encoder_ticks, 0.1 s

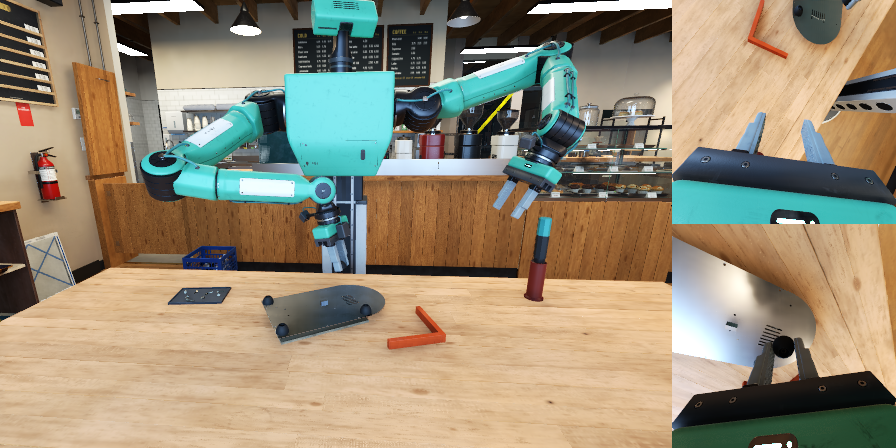R joints 64 24 -104 124 -128 71 41, 325 20 113, 0 25 -97, -91 41 10, 27. L joints 21 112 -49 126 125 -51 -60, 333 431 271, 0 -46 -89, -89 -41 21, 48. Torso joints 728. Base. Camera 1146 82 431, -97 -9 -24, -9 100 -1
2772,2316,870,3463,596,2861,2517,27,2283,3318,1494,3485,3468,1473,1368,48,728,0,0,2048

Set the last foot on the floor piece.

2753,2230,831,3420,607,2991,2615,15,2291,3392,1451,3505,3374,1489,1271,48,727,0,0,2048
